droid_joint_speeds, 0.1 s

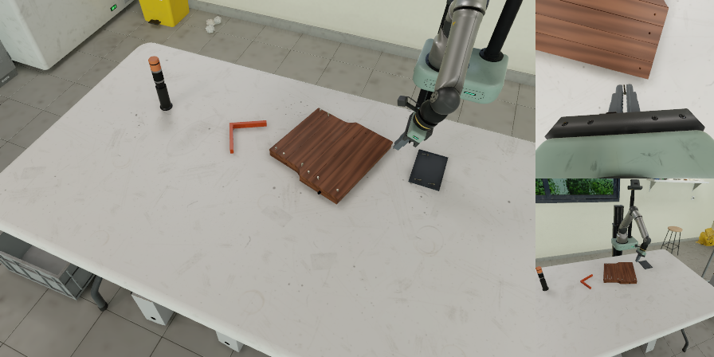R joints -1 36 3 93 -30 56 -71, 602 -58 835, 2 -39 -92, -100 -5 0, 6. Torso joints 400. Base. Camera 1635 2 1849, -56 -29 -77, -42 91 -3

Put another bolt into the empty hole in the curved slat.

[0.77, -0.18, 0.33, 0.07, 0.65, -0.09, -0.89, 1.00, 0.000, 0.000, 0.000, 0.00]
